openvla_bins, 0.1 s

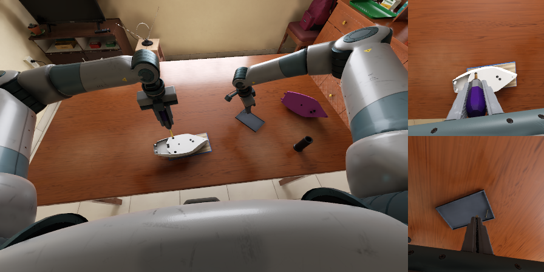R 254 -144 836, 36 39 85, -25 -84 49, 2. L -160 -61 631, 1 51 86, 97 -20 11, 29. Base. Camera 702, 0 -50 -86

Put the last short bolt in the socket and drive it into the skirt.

119 139 117 125 118 134 7 136 130 121 128 132 134 0 128 128 128
